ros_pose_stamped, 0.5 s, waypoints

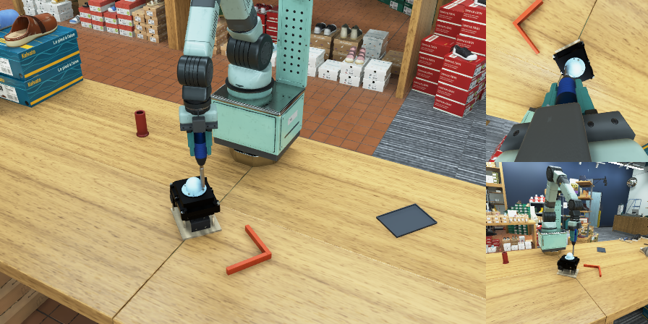R 415 43 261, 0 0 -100, 58 -82 0, 33. Camera 1320 670 973, -72 -40 -57, -48 88 0
pose: {position: {x: 0.4151, y: 0.0431, z: 0.2613}, orientation: {x: -0.953, y: -0.302, z: -0.001, w: 0.002}}
gripper: {position: 0.0333}

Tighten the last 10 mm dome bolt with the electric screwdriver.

pose: {position: {x: 0.4160, y: 0.0433, z: 0.2539}, orientation: {x: -0.953, y: -0.302, z: -0.002, w: 0.001}}
gripper: {position: 0.0002}
